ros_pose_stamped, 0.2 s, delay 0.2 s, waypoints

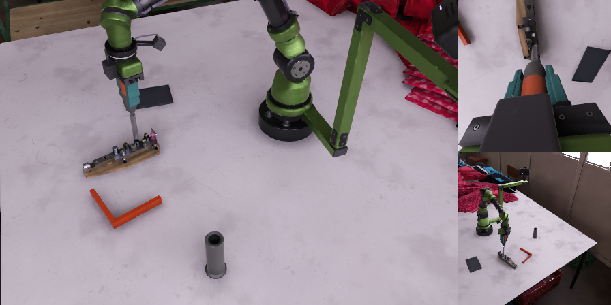R 437 -22 206, 3 -9 -100, 26 -96 9, 35. Camera 510 875 858, -25 -67 -70, -93 35 -1
pose: {position: {x: 0.4373, y: -0.0217, z: 0.2060}, orientation: {x: 0.990, y: 0.130, z: 0.007, w: 0.046}}
gripper: {position: 0.0349}

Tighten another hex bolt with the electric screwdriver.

pose: {position: {x: 0.4374, y: -0.0211, z: 0.2126}, orientation: {x: 0.991, y: 0.130, z: 0.006, w: 0.044}}
gripper: {position: 0.0000}
